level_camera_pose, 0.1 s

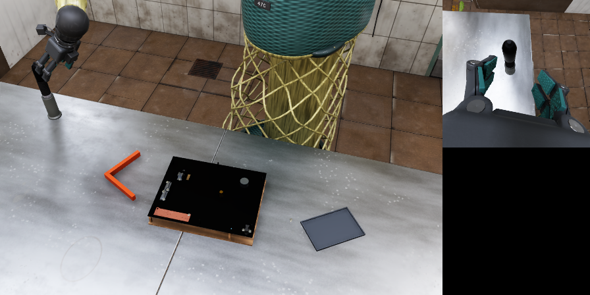R -527 793 1097, -52 82 23, 53 9 84, 80. Base. Camera 1762, 0 73 69, 100 0 0
R368698524448582523553509584080 B500500500

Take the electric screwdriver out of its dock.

R367703524443579523542504591080
